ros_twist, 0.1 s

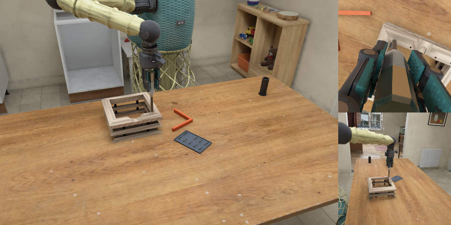R 695 -419 253, 1 1 -100, -3 -100 -1, 31. Base. Camera 1705 -862 816, -74 39 -54, 46 89 1

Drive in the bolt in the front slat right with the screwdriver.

twist: {linear: {x: -0.001, y: 0.002, z: -0.008}, angular: {x: 0.00, y: 0.00, z: 0.00}}
gripper: {position: 0.000}
cmd_vel: {linear: {x: 0.000, y: 0.000}, angular: {z: 0.00}}
